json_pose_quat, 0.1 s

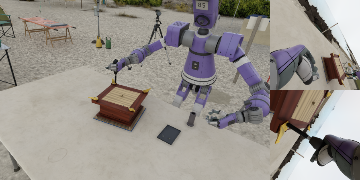R 521 -461 272, 63 -77 -11, 77 64 -8, 0, tips 12 51 118, 20 32 117, 7 41 72, -10 38 70. L 460 251 203, -14 -98 -16, -90 6 43, 3, tips 17 -34 106, 18 -60 108, 6 -43 74, -10 -40 66. Base. Camera 1340 382 763, -71 -51 -49, -61 79 7
{"right": {"position": [0.521, -0.461, 0.272], "rotation": [0.590, 0.292, 0.686, -0.308], "gripper": 0.000, "thumb": [0.012, 0.051, 0.118], "index": [0.020, 0.032, 0.117], "middle": [0.007, 0.041, 0.072], "ring": [-0.010, 0.038, 0.070]}, "left": {"position": [0.460, 0.251, 0.203], "rotation": [0.572, 0.613, -0.451, 0.306], "gripper": 0.003, "thumb": [0.017, -0.034, 0.106], "index": [0.018, -0.060, 0.108], "middle": [0.006, -0.043, 0.074], "ring": [-0.010, -0.040, 0.066]}, "base": [0.000, 0.000, 0.000]}

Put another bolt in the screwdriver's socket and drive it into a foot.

{"right": {"position": [0.521, -0.461, 0.268], "rotation": [0.593, 0.291, 0.684, -0.309], "thumb": [0.029, 0.070, 0.106], "index": [0.022, 0.024, 0.112], "middle": [0.007, 0.041, 0.069], "ring": [-0.010, 0.039, 0.065]}, "left": {"rotation": [0.573, 0.612, -0.451, 0.305], "gripper": 0.004}}
